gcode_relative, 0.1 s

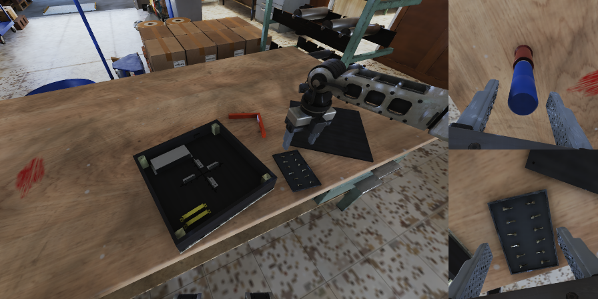R 511 -232 857, 0 -1 -100, 25 -97 1, 76. L 256 688 987, -1 0 -100, 98 -18 -1, 56. Base. Head -1 48. Camera 119 -1 1266, 67 -1 -75, -1 -100 0

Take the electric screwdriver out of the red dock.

T2 G91 G1 X-0.7 Y0.0 Z-12.5
